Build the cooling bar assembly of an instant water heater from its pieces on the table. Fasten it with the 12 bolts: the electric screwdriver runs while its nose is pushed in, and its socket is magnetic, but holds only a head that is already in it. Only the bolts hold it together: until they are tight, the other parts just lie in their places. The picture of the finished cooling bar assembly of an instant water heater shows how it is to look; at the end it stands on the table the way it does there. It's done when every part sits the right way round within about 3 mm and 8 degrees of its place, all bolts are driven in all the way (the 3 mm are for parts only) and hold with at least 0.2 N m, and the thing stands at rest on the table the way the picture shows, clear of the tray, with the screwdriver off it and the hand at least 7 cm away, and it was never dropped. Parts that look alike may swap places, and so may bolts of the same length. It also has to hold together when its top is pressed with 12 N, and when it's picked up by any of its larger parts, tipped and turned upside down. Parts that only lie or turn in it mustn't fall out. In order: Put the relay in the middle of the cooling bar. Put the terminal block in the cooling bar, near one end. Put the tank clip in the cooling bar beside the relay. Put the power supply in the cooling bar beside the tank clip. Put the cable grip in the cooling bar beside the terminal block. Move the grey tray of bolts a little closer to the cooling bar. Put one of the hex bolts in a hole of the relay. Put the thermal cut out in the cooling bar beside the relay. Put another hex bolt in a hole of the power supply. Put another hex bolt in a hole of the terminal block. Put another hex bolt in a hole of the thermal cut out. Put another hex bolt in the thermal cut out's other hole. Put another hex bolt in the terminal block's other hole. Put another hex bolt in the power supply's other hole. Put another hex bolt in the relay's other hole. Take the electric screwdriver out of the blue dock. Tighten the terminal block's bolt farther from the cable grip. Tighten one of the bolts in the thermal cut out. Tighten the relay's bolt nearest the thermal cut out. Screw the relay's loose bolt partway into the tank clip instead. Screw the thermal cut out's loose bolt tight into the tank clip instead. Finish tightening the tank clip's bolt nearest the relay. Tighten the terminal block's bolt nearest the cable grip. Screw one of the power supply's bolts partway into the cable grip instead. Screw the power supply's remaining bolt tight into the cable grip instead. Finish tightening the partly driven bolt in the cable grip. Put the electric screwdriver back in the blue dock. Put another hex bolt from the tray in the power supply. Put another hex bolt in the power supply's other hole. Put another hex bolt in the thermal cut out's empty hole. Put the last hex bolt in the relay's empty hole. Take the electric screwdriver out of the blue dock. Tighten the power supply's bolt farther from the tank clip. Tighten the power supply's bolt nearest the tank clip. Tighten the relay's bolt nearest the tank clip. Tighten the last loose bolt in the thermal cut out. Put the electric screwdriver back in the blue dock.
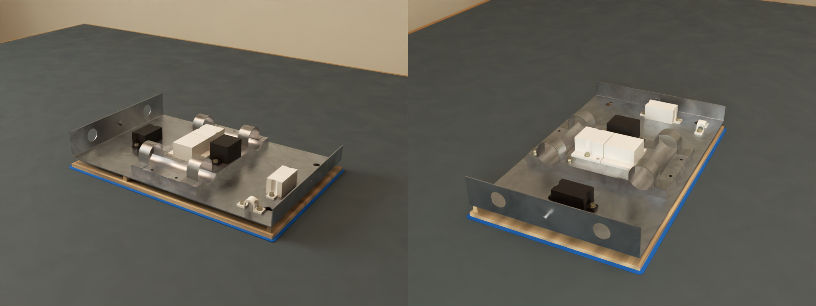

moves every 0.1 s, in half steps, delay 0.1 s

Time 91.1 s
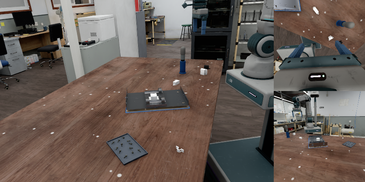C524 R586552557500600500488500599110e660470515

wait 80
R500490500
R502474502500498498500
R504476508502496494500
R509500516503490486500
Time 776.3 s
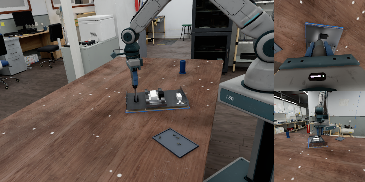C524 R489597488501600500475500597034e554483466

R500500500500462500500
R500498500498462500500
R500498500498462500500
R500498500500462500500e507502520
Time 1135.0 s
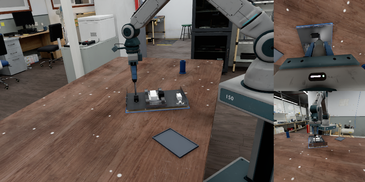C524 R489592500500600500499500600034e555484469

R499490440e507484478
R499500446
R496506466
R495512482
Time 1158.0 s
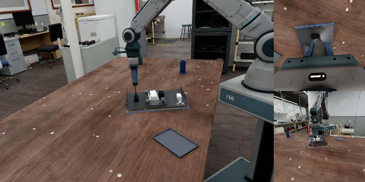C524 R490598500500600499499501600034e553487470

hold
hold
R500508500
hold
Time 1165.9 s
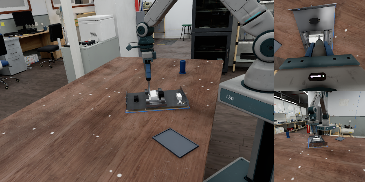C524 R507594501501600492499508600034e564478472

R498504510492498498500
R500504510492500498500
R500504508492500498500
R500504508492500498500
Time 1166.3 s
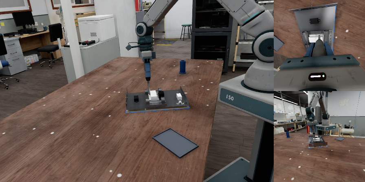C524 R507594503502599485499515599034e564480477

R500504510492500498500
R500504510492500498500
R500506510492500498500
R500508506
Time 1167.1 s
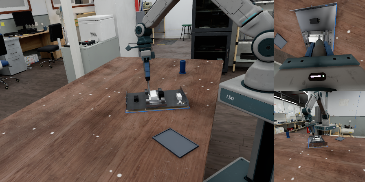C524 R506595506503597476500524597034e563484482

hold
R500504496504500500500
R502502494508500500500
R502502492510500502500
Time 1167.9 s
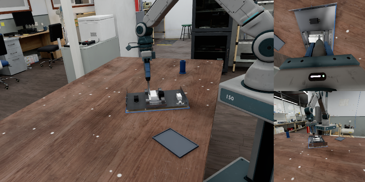C524 R507594504502599484499516599034e564481478

R502502490510500500500
R502502490512500499500
R504502490510500502500
R504502490510500502500
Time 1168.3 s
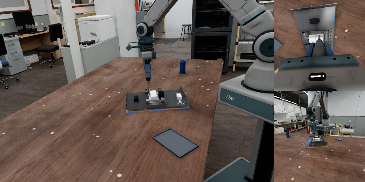C524 R507594502502600491499509600034e564478473

R502502490510500502500
R502502490510500500500
R502502494508500500500
hold
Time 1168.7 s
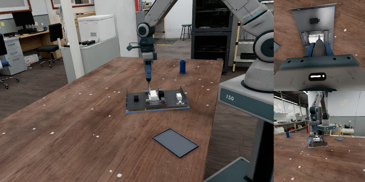C524 R507593500501600499499501600034e564476469

R500502500500500500500
hold
hold
hold
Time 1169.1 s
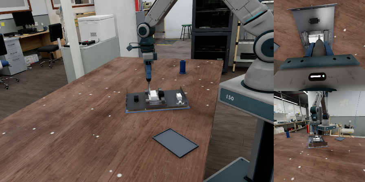C524 R507593499500600500499500600034e564475468

hold
R500502496504500500500
R500502492508500500500
R500502490510500498500
R500502490510500498500
R500502490510500498500
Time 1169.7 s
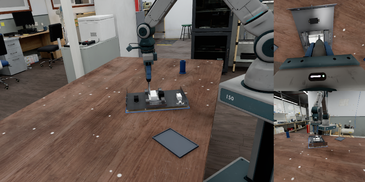C524 R507593498501600505499495600034e563475465

R500502492510500498500
R500502492508500498500
R500504492508500498500
R500504490510500498500
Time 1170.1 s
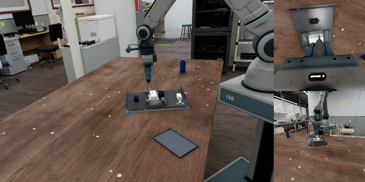C524 R507594496502599512499488599034e562474460

R500504490510500498500
R500504490508500498500
R500506490508500498500
R500508490508500500500
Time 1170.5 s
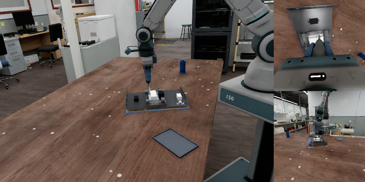C524 R507594494503598519499481598034e560474455

R500510494506500500500
R498510498
R498510500
hold
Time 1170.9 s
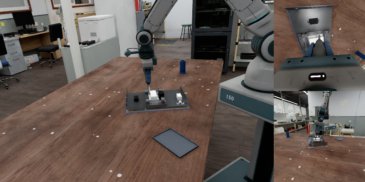C524 R507595493503597525499475597034e559475451

R500508500
hold
R500506502494500500500
R500504504490500500500
R500502506488500501500
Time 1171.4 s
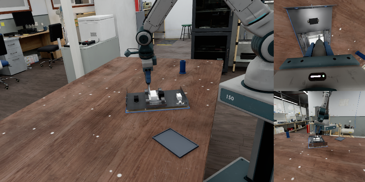C524 R506595493504597524499476597034e558475451

R502500506488500503500
R502502506490500502500
R502504508490500502500
R500504508488500501500
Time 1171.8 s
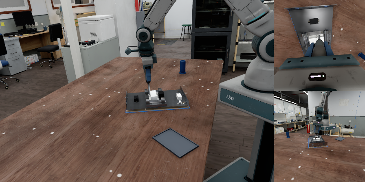C524 R507594495502599517499483599034e561474456

R500502508488500501500
R500502508490500500500
R502504508490498502500
R502504510490500502500
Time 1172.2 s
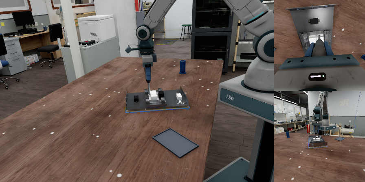C524 R507594497502600510499490600034e562475461

R502502510488500503500
R500502508488500501500
R500504506490500500500
hold
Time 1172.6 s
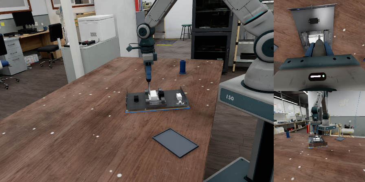C524 R507594499501600502499498600034e564475466

R500504500
hold
hold
hold
R500502500
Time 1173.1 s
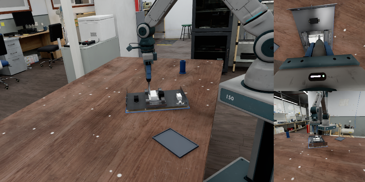C524 R507594499501600500499500600034e564476468

R500498500
R500494500
R498494500
R494496500
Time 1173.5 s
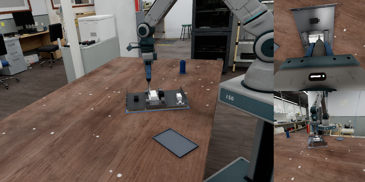C524 R507593499501600500499500600034e564475468

R492500498
R494504498
R498506500
R500510500
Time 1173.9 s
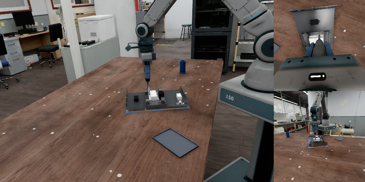C524 R506593499501600500499500600034e563476468

R500510500
hold
hold
hold
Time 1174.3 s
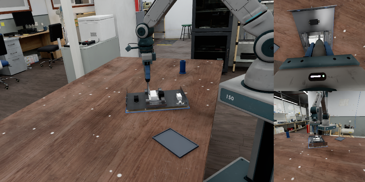C524 R506594499501600500499500600034e563476468

hold
hold
hold
hold
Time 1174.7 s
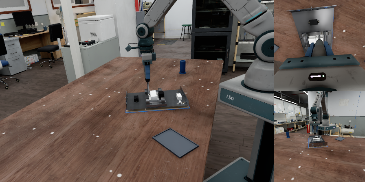C524 R506594500501600501499499600034e563476468

hold
hold
hold
hold
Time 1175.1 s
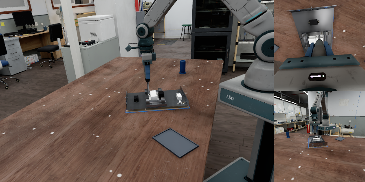C524 R506594500501600501499499600034e563476468

R502504496
R502500496
R502496496
R502494496
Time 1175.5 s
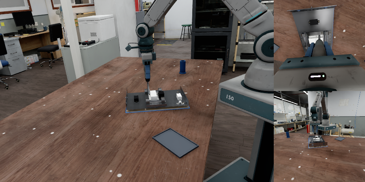C524 R506593499500600501499499600034e563476467

R502494496504500500500
R502494494508500500500
R500496490510500500500
R500498490510500500500
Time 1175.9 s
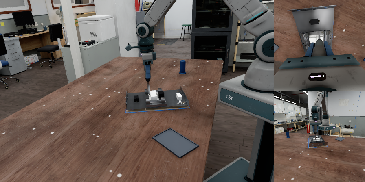C524 R506593498501600504499496600034e563475466

R500500490510500500500
R502500492510500498500
R500500490510500498500
R500500490508500498500
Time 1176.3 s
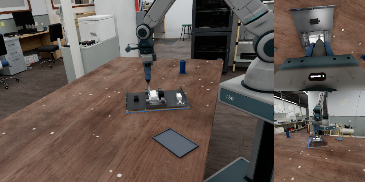C524 R507593496502599511499489599034e562474461

R500500490508500500500
R502500492510500500500
R502502492510500500500
R500504494
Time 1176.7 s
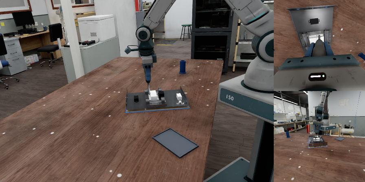C524 R507593494503598517499483598034e561474456

R500508500
R502510504
R502512502
R500510500
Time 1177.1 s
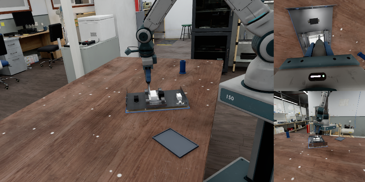C524 R507594494503598519499481598034e560474455

hold
R500508500
hold
R502506502496500500500
R500502504492500500500
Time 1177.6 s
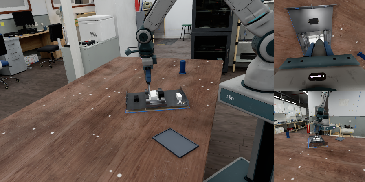C524 R507595494503598519499481598034e560475455

R500502506490498500500
R502502506488498503500
R502502508488500503500
R500502508488500503500
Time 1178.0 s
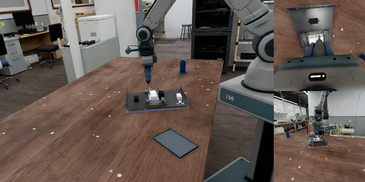C524 R507594496502599514499486599034e561474458

R500504506488500501500
R500504506488500503500
R500502506488500503500
R500502506488500503500
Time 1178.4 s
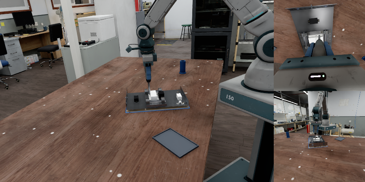C524 R507594498501600506499494600034e563475463

R500502506488500503500
R500502504
hold
hold
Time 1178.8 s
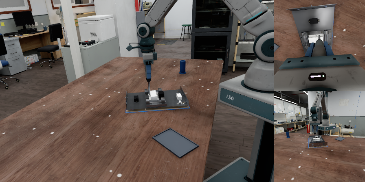C524 R507593499500600500499500600034e564475468

hold
hold
hold
R500500498
R500496498500500500500
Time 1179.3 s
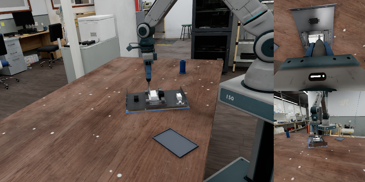C524 R507593499500600501499499600034e564475468

R500492498
R500490496504500500500
R500494492508500500500
R500498490510500500500
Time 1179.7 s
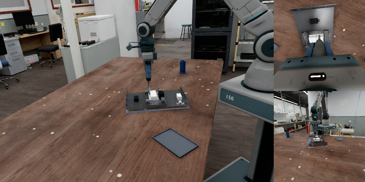C524 R507592499500600503499497600034e564475466

R500500490510500500500
R500498490508500498500
R500498490508500498500
R500500490510500498500
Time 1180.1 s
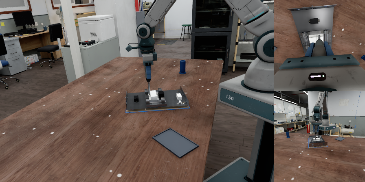C524 R507592497501600509499491600034e563474462

R500502490510500498500
R500502490508500498500
R500502490508500498500
R502502490510500498500
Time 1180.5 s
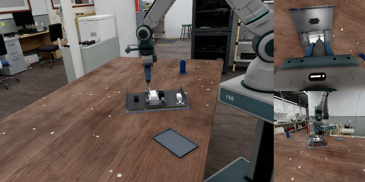C524 R507593495502599516499484599034e562474457

R499500488510500498500
R500502492508500498500
R500504496506500498500e494502494
R502508498
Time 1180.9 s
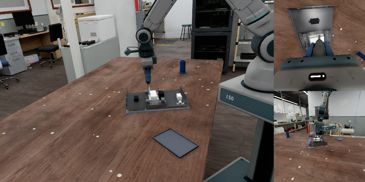C524 R506594493503597522498478597034e560474453

R502508502
R502512502
R502512504
hold
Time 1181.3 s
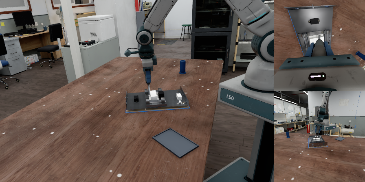C524 R506595493503597524498476597034e559474453

hold
hold
hold
R502504504494502500500
R502502508490502500500
